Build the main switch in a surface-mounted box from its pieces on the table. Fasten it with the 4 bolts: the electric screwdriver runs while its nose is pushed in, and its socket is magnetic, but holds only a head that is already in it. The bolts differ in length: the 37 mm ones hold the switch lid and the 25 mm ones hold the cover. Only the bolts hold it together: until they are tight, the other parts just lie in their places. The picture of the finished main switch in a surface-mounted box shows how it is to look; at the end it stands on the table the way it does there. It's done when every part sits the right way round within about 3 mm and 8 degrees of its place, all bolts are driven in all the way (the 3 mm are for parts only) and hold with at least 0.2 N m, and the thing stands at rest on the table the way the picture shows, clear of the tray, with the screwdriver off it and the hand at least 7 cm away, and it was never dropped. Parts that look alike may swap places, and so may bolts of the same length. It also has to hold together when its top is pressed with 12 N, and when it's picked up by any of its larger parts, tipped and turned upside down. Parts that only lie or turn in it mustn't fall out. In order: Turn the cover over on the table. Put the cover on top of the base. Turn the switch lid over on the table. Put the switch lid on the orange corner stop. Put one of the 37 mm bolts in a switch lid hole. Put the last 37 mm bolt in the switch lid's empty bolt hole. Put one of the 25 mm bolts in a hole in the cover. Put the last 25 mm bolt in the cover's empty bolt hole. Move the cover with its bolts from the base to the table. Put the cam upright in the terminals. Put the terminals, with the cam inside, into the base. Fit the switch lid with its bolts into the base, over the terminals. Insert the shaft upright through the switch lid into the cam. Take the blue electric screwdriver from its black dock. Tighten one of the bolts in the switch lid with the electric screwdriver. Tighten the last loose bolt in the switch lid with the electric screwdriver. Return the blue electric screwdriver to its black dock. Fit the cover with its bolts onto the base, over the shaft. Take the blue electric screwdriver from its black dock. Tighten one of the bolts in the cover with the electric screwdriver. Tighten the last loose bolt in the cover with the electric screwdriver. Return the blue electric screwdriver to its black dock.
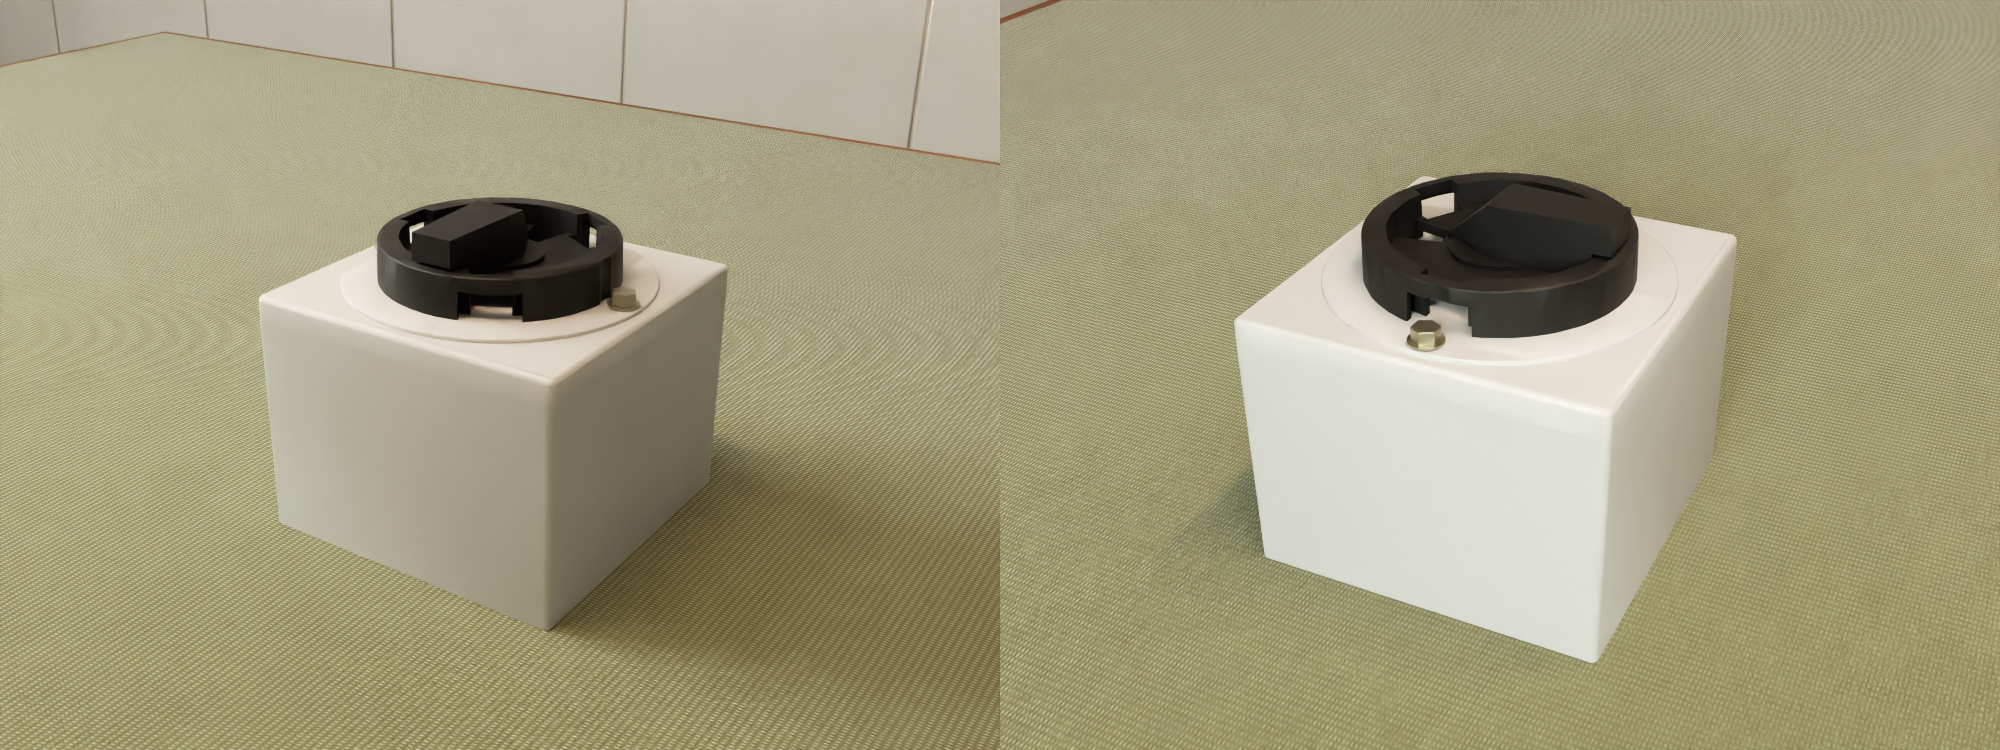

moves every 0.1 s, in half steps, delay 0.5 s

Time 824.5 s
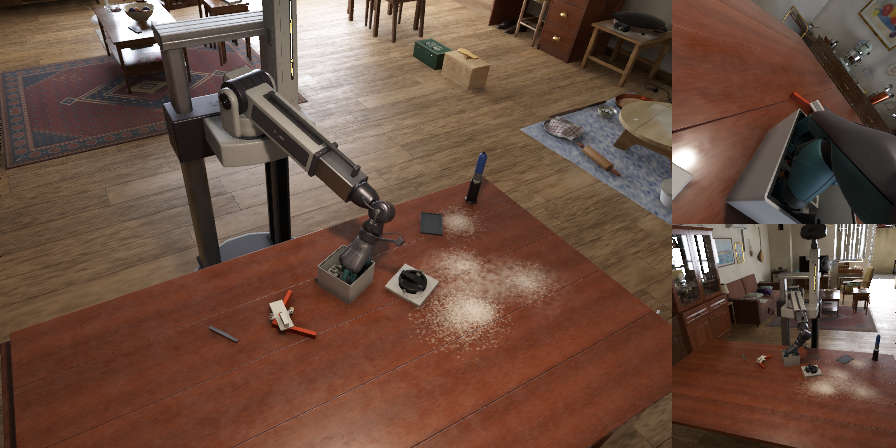C541 R524772504493600506438500421043t515519622i524577623m507577623r492529567l483530559e523715541

Rr500500501
Rl500501502
hold
hold
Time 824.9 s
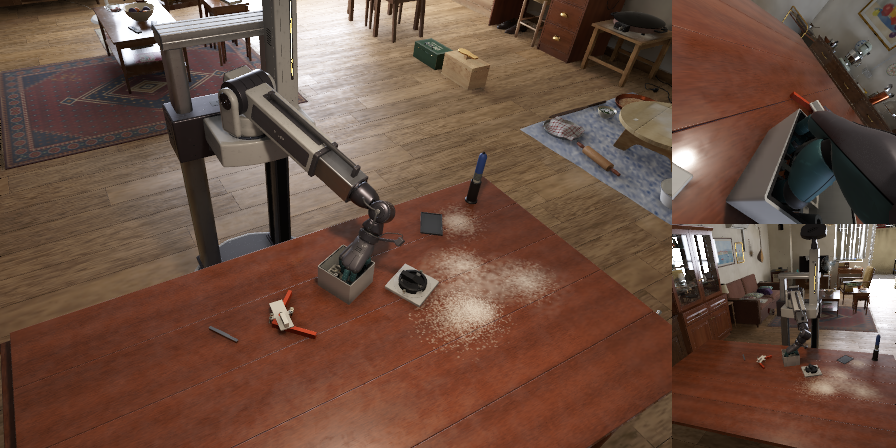C541 R524772504493600506438500421042t515519622i523576623m507576623r492531576l482531568e523715541

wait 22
R500496497
R500488497
R498478499
R498468499
R498454499
R500436500
R500426500
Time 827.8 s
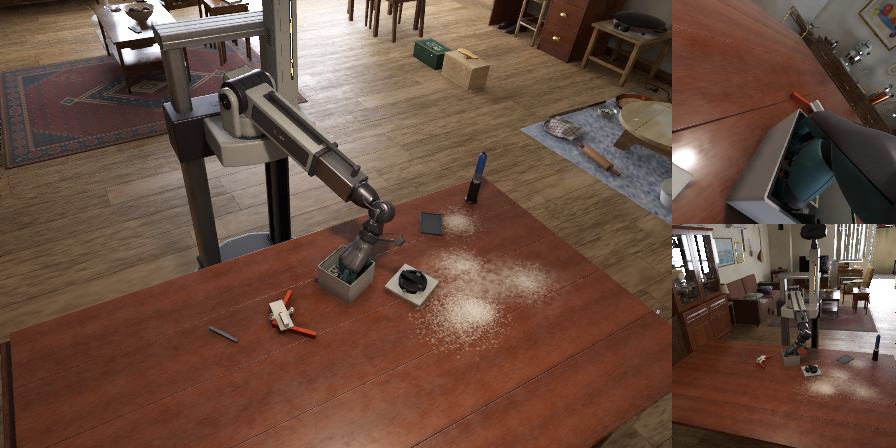C541 R524772504493600506438500421041t515520622i523576623m507576623r492531578l482532571e523714541

R500422500
R498432499
R500452497
R500472497
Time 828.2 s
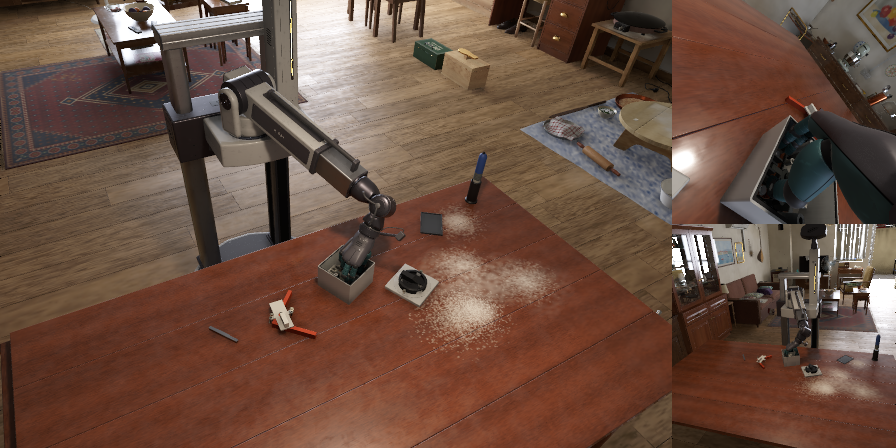C541 R524762504493600506438500421041t515520622i523576623m507576623r492531578l482532571e523705541

hold
hold
hold
hold
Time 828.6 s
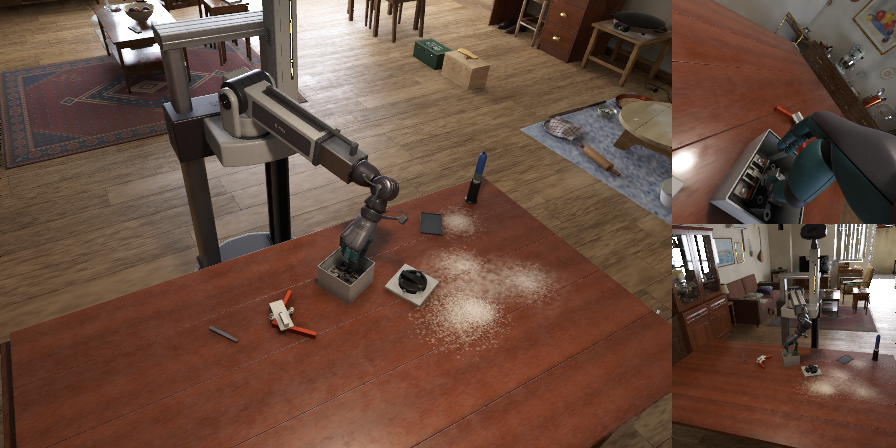C541 R524748505493600506439500421041t515520622i523576623m507576623r492531578l482532571e522694542

hold
B499499500
B493493500
B483484500
